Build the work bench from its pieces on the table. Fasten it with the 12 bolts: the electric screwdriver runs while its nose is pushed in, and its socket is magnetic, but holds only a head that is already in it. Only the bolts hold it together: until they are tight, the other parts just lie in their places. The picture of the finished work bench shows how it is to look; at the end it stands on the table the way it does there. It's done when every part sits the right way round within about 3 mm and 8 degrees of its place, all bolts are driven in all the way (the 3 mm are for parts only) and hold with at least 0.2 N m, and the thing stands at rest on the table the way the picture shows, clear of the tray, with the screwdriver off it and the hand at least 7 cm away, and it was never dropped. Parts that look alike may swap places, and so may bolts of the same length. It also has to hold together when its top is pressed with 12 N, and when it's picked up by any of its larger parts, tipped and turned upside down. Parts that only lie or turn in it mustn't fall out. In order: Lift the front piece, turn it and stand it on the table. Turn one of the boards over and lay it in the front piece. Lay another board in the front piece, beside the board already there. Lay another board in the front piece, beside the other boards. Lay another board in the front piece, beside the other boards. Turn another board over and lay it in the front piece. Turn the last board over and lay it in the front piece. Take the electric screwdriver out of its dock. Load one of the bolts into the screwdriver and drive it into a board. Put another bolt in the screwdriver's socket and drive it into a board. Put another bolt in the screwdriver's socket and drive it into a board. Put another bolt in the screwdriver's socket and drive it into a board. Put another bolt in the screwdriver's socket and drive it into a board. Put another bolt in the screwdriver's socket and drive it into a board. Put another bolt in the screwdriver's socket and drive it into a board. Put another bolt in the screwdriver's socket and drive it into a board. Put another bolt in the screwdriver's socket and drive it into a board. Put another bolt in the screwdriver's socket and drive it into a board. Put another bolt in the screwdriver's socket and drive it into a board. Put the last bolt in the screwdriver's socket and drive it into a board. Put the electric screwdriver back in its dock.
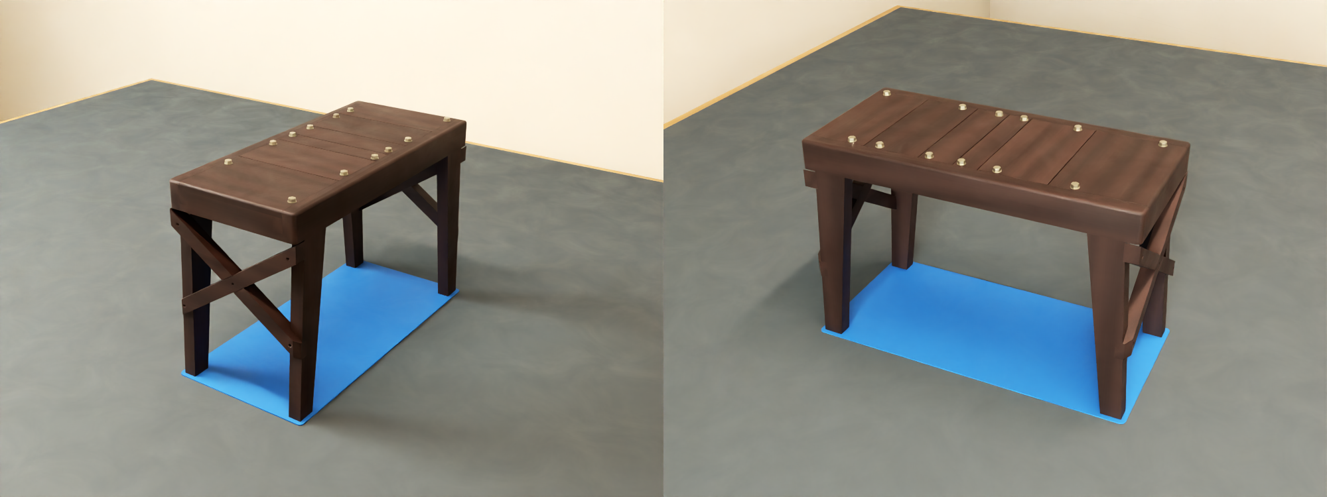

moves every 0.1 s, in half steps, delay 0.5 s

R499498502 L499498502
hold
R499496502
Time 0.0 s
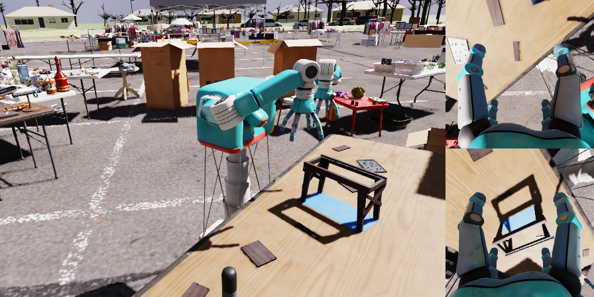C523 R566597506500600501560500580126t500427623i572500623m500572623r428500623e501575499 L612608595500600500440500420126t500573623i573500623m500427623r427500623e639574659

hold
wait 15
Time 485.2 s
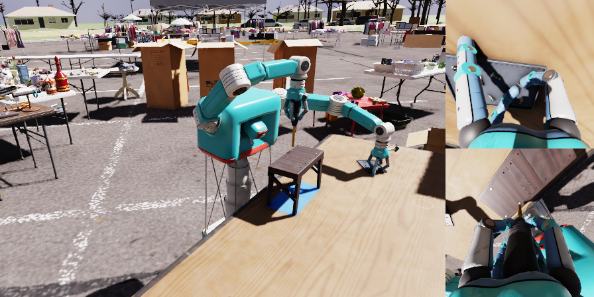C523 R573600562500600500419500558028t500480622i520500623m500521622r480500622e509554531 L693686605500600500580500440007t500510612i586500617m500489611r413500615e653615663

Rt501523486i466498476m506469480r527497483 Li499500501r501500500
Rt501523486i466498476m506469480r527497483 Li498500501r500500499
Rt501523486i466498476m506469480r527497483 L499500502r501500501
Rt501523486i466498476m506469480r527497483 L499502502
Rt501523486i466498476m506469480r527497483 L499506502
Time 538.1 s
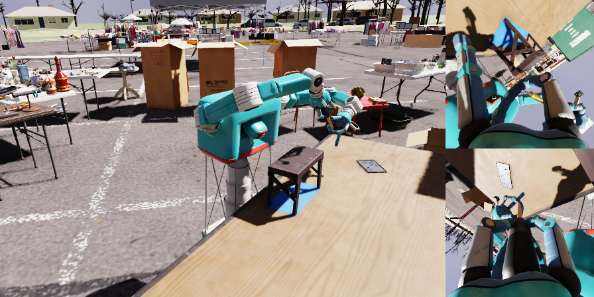C523 R610600581547576546425506566028t500480622i520500623m500521622r480500622e520569527 L629632598437547438570500429000t500504611i590500614m500495611r409500613e651609703

Rt501523487m504468479
Rt501523487m504468479
Rt501523487m504468479
Rt501523487m504468479
Rt501523487m504468479
Rt501523487m504468479
Rt501523487m504468479
Rt501523487m504468479
Rt501523487m504468479
Rt501523487m504468479
Rt501523487m504468479
Rt501523487m504468479
Rt501523487m504468479
Rt501523487m504468479
Rt501523487m504468479
Rt501523487m504468479
Rt501523487i467500477m504468479
Rt501523487m504468479
Rt501523487m504468479
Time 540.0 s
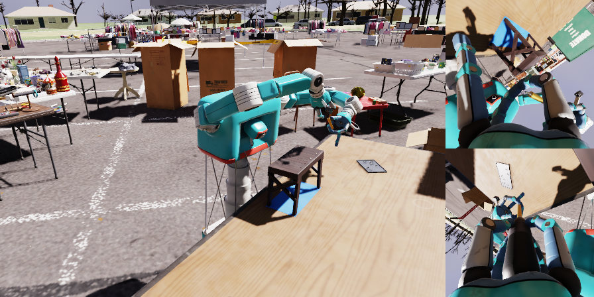C523 R610600581547576546425506566028t500480622i520500623m500521622r480500622e520569527 L629632598437547438570500429000t500504611i590500614m500495611r409500613e651609703

Rt501523486m504468479
Rm504468479
Rt501523487m504468479
Rt501523487m504468479
Rt501523487m504468479
Rt501523487m504468479
Rt501523487m504468479
Rt501523487m504468479
R497494500t501523487m504468479
R494490498t501523487m504468479
R488486493t501523487m504468479
R484480488t501523487m504468479
R479474482499500502500t501523487m504468479 L500494503
R472470477498500503500t501523487m504468479 L502492507
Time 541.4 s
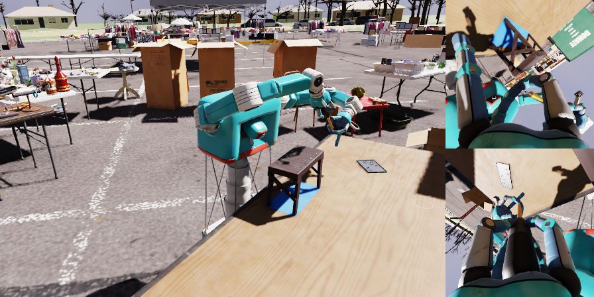C523 R610600580547576546425506566028t500480622i520500623m500521622r480500622e520569527 L629632598437547438570500429000t500504611i590500614m500495611r409500613e651609703

R466470475493500507500t501523487m504468479 L509490511503498500500
R459474475485498514500t501523487m504468479 L515490513508496499500
R453480476476498522500t501523487m504468479 L523494516517494497500
R449488475469498529500t501523487m504468479 L527502517525488496500
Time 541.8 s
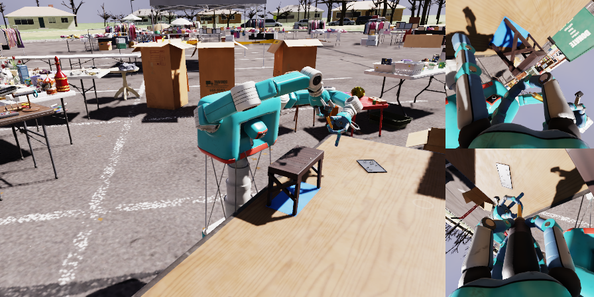C523 R607597578546576545425506566028t500480622i520500623m500521622r480500622e517568526 L629632598437547438570500429000t500504611i590500614m500495611r409500613e651609703

R443492473465498534500t501523487m504468479 L532510514535482496500
R437498471463496537500t501523487m504468479 L533518509546476494500
R432502468465496534500t501523487m504468479 L532524506552470493500t500500499i503500497r497500498
R429502468470496530500t501523487m504468479 L534528505552464493500t500502500m500499500r497500497
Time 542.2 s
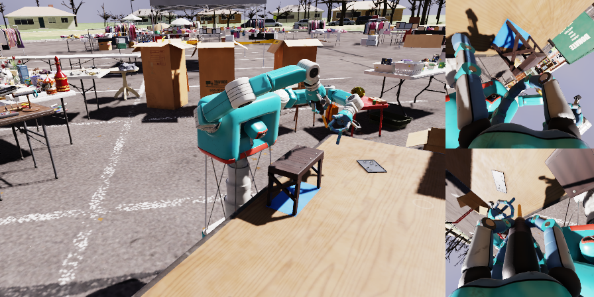C523 R599593571538585537424506564028t500480622i520500623m500521622r480500622e513563526 L633631601439552440572505431000t500504611i590500614m500495611r409500613e650606704

R428504467477496525500t501523487m504468479 L532530506550462492500t500505500i502500498m500496500r497500497
R432506468483496517500t501523487m504468479 L535532506549458491500t500505500i504500497m500495500r496500496
R441508472487496511500t501523487m504468479 L538532505546454491500t500505500m500495500
R454512479493498507500t501523487m504468479 L537534507541452491500i503500497
